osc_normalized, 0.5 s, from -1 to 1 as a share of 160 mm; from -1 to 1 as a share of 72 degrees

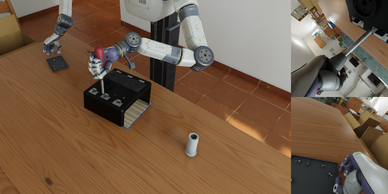R 486 -390 786, 10 14 -98, 80 -60 0, 3, tips 17 33 107, 18 60 108, 7 43 74, -10 40 66, -21 39 60. L 643 255 1041, 86 50 -5, -48 85 20, 0, tips 36 -59 105, 20 -34 73, 6 -34 74, -9 -30 71, -21 -27 70. Base. Camera 1078 919 1611, -55 -50 -66, -67 74 0

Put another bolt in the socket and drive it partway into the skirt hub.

[0.000, 0.000, 0.000, 0.000, 0.000, 0.000, 0.93, 0.000, 0.000, 0.000, 0.000, 0.000, 0.000, 0.000, 0.000, 0.000, 0.000, 0.000, 0.000, 0.000, 0.000, 0.000, 0.001, -0.011, 0.005, 0.000, 0.000, 0.000, 1.00, 0.000, 0.000, 0.000, 0.003, 0.000, 0.000, 0.000, 0.000, 0.000, 0.000, 0.000, 0.000, 0.000, 0.000, 0.000, 0.000, 0.000, 0.000]
